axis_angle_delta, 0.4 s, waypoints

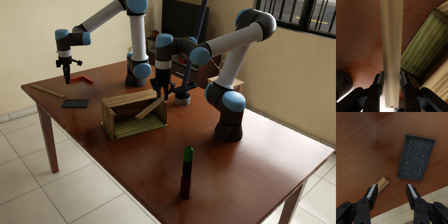R 536 -470 898, 0 0 -100, 49 87 0, 56. L 344 189 990, -1 1 -100, 33 -94 -1, 30. Camera 1224 1163 1638, -60 -63 -49, -74 67 4

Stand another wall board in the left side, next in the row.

right position: 3.2 -6.9 -1.3; rotation: -0.02 0.00 -1.00 25.7; gripper: 5.5
left position: -0.1 -7.9 -0.1; rotation: -0.01 0.02 -1.00 23.8; gripper: 2.2
